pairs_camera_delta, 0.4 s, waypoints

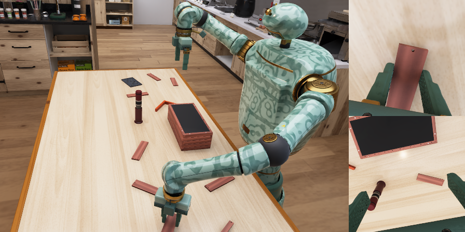R 30 -243 1205, -8 86 51, 26 51 -82, 110. L -12 356 907, -7 86 51, 96 20 -21, 37. Base. Camera 1575, 7 -86 -51

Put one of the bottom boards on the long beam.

R: position x=+0 y=+0 z=+0 | L: position x=+2 y=-19 z=-12 grip=-2
